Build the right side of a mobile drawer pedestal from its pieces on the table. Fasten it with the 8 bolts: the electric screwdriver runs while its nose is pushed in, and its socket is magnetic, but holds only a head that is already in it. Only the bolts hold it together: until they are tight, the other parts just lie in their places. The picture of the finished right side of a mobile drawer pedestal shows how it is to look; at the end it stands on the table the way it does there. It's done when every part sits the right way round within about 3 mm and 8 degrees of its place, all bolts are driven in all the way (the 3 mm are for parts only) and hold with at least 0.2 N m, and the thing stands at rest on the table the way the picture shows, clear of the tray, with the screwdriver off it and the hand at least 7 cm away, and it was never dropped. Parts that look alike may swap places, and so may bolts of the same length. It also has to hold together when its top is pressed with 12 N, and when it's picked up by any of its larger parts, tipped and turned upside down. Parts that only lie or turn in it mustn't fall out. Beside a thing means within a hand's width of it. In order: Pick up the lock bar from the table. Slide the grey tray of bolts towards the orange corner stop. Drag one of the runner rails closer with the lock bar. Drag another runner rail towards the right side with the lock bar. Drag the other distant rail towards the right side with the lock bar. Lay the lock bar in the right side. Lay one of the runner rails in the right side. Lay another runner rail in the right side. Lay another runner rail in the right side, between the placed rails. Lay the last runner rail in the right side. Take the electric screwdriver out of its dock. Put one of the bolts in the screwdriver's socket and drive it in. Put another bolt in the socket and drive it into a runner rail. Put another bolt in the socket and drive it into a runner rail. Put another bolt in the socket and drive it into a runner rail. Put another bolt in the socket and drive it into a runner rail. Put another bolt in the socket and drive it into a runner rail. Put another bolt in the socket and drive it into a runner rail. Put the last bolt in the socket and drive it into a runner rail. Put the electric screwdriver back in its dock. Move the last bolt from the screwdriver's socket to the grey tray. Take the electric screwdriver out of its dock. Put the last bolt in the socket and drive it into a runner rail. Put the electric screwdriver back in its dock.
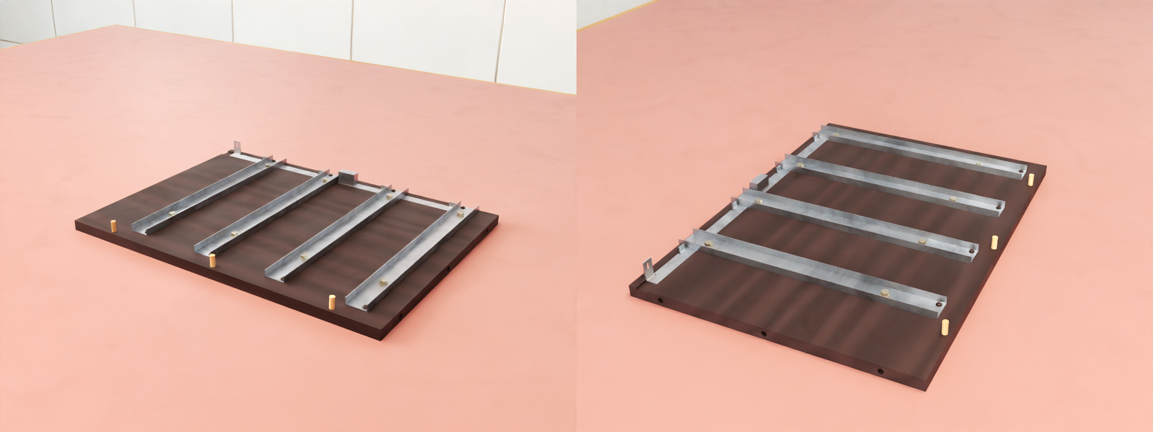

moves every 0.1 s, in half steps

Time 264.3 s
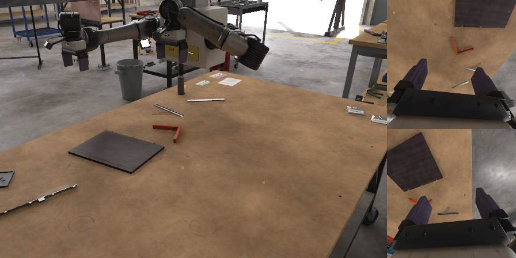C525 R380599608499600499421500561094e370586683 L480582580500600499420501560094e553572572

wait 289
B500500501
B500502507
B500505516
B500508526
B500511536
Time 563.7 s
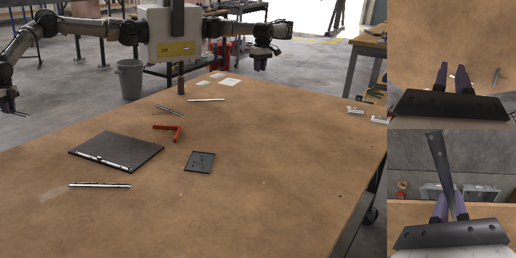C525 R305648604500600499538501593018e330565673 L581614664501600499409501458020e619578735

R582512477500462500500
R584510478501462498500
R583512480501460498500
R582512477500460500500
R582514477500462500500
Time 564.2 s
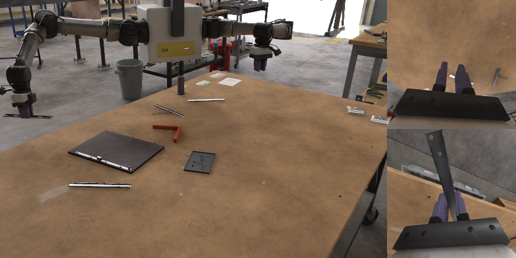C525 R326651598500600500503500600018e331566670 L581614664501600499409501458020e619578735

R584512478500462500500
R583514480500462500500
R583512480500462500500
R581512479501462498500
R581512479501460498500
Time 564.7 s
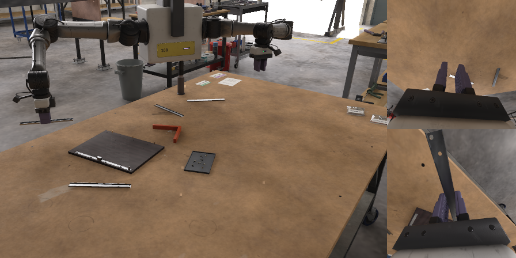C525 R348654593500600500469500595018e333571664 L581614664501600499409501458020e619578735

R581512479500460500500
R580512477500462500500
R580512477500462500500
R580512477500462500500
R582512477500462500500
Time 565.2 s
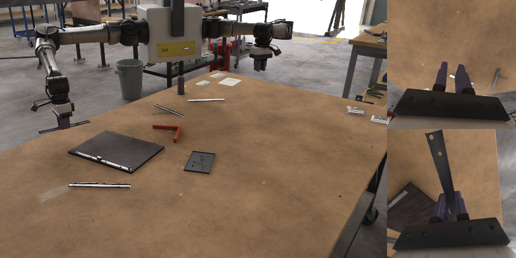C525 R369657587500600500438500579018e336580655 L581614664501600499409501458020e619578735

R582514477500462500500
R582514477500460500500
R579512478500462500500
R572512479500466500500
R554510484500474500500
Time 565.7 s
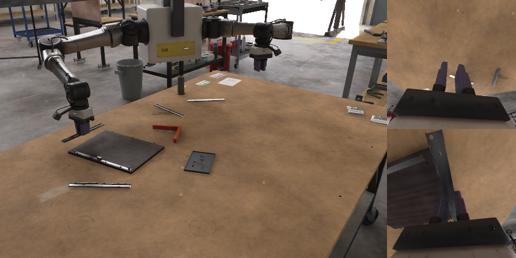C525 R387660582500600500417500556018e344590644 L581614664501600499409501458020e619578735

R537506489500482500500
R518502495
R505500498500496500500
hold
R500500500500500500500
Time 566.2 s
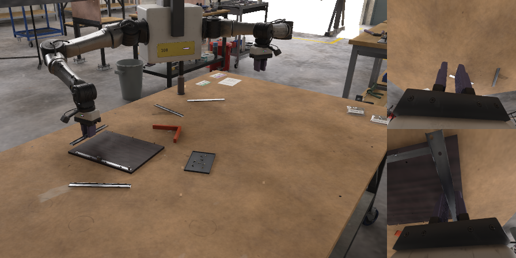C525 R394662579499600500411500546018e346592641 L581614664501600499409501458020e619578735

hold
hold
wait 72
R501512503
R503528504
R504536506501502498500e505506494
